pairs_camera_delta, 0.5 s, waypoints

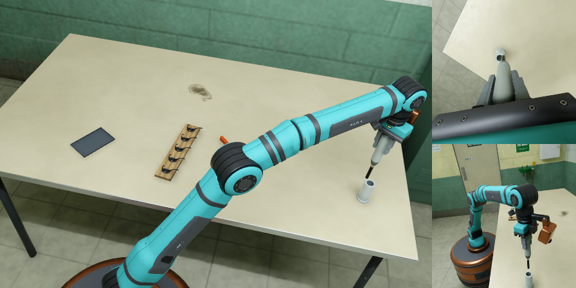R 546 11 1358, -5 70 71, -65 -56 51, 30. Base. Camera 1199, 5 -71 -71

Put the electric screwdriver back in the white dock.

position x=+17 y=+6 z=-7 rotation rx=-0.4 ry=+0.5 rz=+0.2 grip=-29 | base forward=+0 left=+0 turn_left=+0.0
